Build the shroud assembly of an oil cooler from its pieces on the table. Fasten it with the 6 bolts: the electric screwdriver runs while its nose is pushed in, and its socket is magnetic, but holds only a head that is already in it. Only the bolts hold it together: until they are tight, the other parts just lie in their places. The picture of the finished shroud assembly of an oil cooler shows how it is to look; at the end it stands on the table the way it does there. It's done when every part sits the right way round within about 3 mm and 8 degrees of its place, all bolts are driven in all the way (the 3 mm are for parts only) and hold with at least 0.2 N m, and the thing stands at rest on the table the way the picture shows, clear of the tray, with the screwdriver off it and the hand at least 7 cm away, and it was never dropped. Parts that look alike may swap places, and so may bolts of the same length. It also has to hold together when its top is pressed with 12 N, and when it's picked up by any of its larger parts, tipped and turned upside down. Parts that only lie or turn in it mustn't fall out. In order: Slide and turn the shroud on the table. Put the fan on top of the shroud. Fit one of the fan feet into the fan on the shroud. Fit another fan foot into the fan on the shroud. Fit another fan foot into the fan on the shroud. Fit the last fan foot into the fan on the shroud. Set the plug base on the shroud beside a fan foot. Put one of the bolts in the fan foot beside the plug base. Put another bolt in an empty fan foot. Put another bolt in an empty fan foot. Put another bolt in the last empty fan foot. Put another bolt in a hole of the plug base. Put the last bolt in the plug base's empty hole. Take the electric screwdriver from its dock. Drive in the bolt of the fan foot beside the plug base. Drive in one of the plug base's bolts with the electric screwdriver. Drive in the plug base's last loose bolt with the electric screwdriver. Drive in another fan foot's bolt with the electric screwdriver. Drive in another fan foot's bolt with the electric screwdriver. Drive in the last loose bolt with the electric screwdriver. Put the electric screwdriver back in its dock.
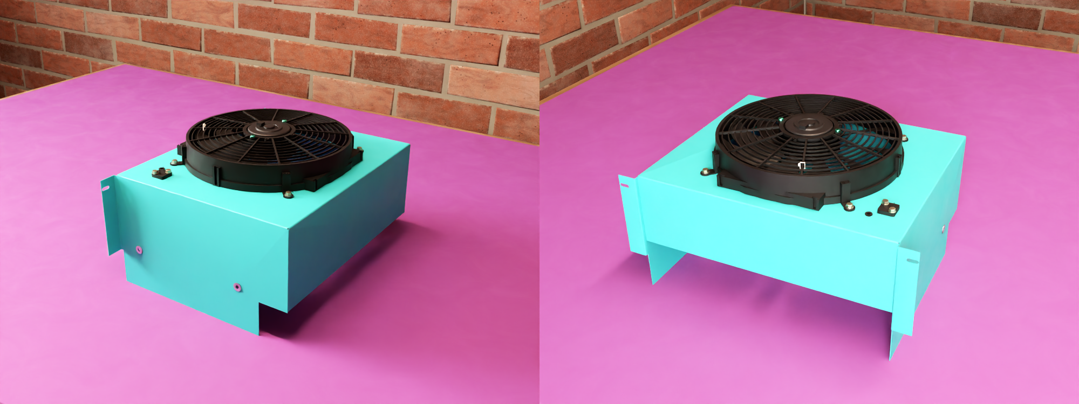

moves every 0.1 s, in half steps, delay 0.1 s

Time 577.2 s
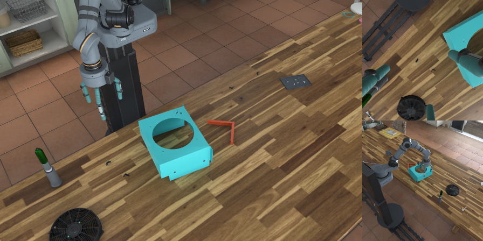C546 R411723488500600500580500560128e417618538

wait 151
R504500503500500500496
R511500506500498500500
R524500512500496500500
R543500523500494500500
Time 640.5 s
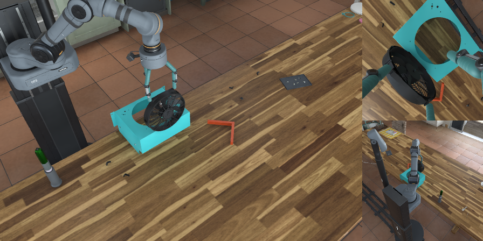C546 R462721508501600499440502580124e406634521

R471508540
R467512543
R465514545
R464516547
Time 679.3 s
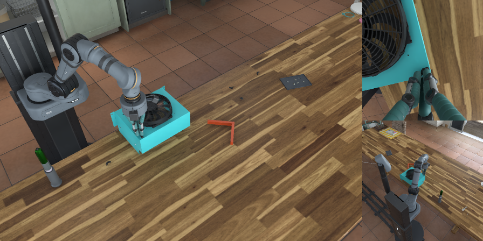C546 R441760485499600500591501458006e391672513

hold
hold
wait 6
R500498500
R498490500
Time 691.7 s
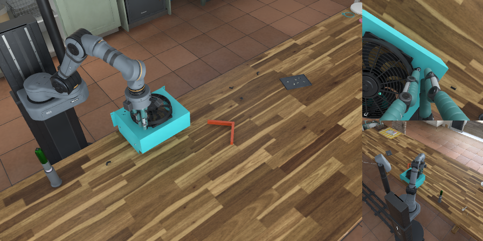C546 R445759494500600500537500407013e394671521

hold
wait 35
R500498500
R500490500
R494476499
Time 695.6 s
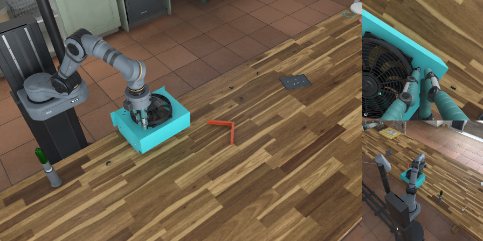C546 R445759494500600500537500407013e394671521

R485466496500496500503
R460472484500480500500
R434484469500466502500
R419492461500458500500
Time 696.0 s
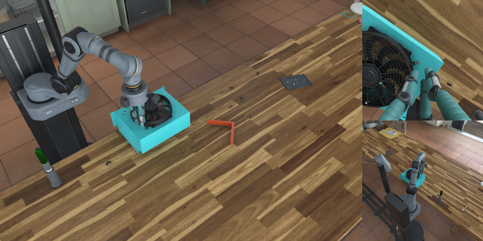C546 R440753493500600500543500410016e389669521

R413496460502456500500
R411498460502456502500
R412500456500456502504
R415512458500452502500
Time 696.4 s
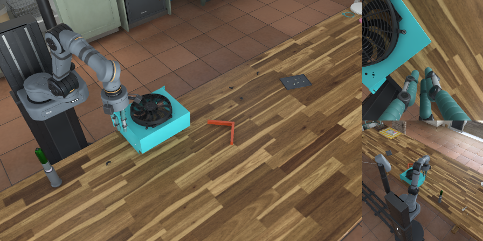C546 R422752484500600500570500429016e376664518

R421530463500450502500
R437556474500450502500
R454576483500452502500
R469580489500458502500
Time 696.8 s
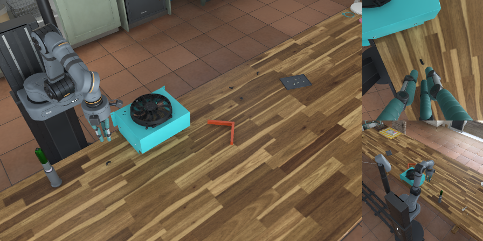C546 R405758476500600500591500459020e367662515

R479570495500468500500
R486548496498478500500
R492528497498486500500
R498514500
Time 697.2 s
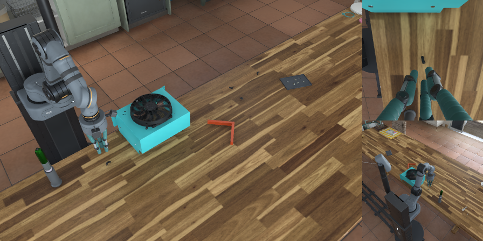C546 R400773475499600500599501484020e368663509

hold
hold
hold
hold
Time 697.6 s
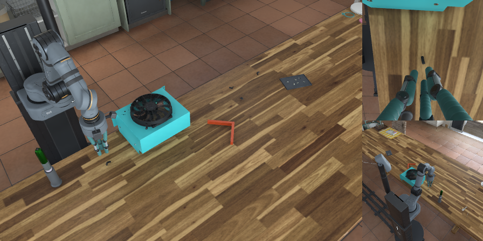C546 R399775474499600499599500486020e369664508

hold
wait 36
R502506498500494500500
R507514495500486500500
R516526490500472500500
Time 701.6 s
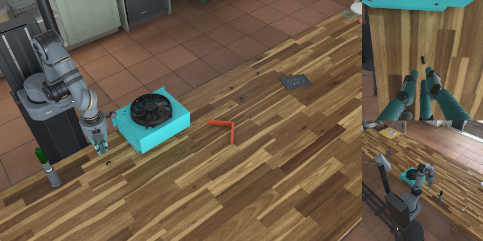C546 R400776474499600499599500488020e369664508

R523538485500460500500
R525544482500450500500
R525546482500446498500
R521544485500458498500
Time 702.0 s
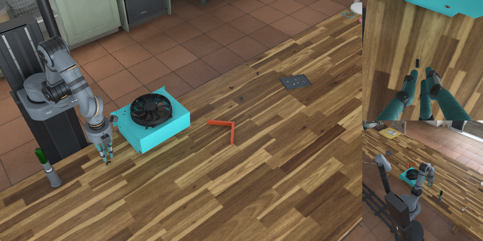C546 R404783472499600499599501517020e375668501

R514542490500474500500
R509536495500488498500
R502530498
R498520500
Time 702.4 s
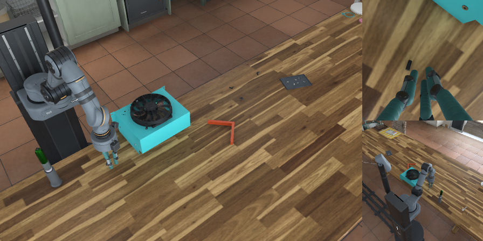C546 R408793469499600500592501538020e381673495

R500512500498500500500
hold
hold
R500500500
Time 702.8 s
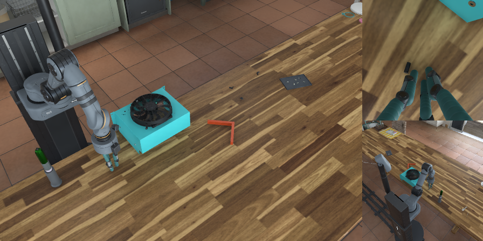C546 R407796469500600499592501539020e382675494

hold
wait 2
R498500502
R495500503
R495500505
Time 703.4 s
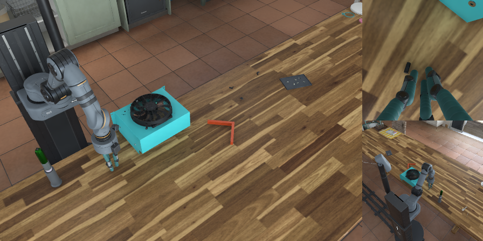C546 R407796469500600499592500539020e382675494

R493500507
R491502507
R493500507
R493496507
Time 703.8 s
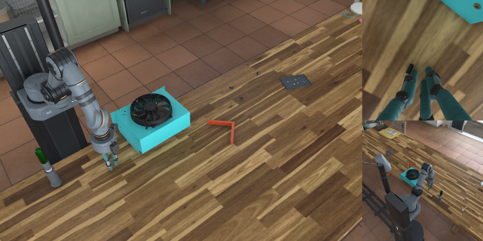C546 R406796471500600499592500539020e381674495

R493484503
R494472501
R481460503
R465452507
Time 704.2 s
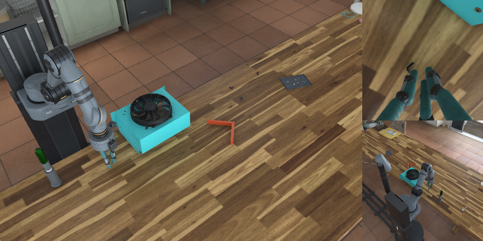C546 R404793472500600499592500539020e379672497

R463460506
R475474504
R490490500
R498498500
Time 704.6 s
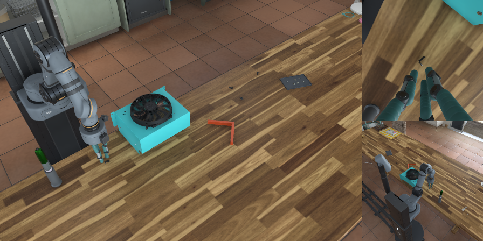C546 R398784473500600499592500539020e371666501

hold
R500500500
hold
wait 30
R500504502
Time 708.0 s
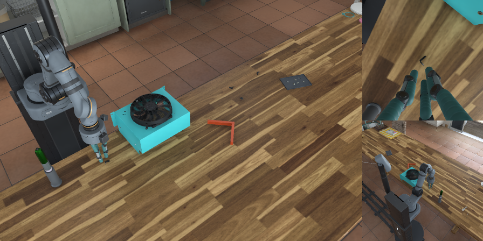C546 R397784473500600499592501539020e370666501

R503520507500502500500
R505530509502504500500
R503520507
hold
